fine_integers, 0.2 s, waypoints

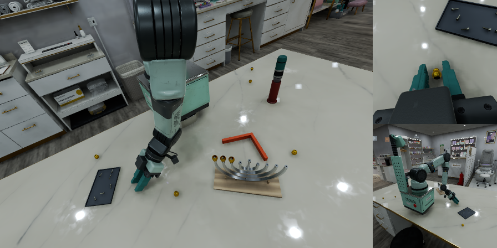R 257 -324 790, 4 -74 -67, -100 -5 0, 27. Camera 637 -253 1330, -67 29 -68, 51 84 -15
25711,-32357,79039,17790,-16898,7833,2713

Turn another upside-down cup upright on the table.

25728,-32224,78178,17594,-16567,8135,2656
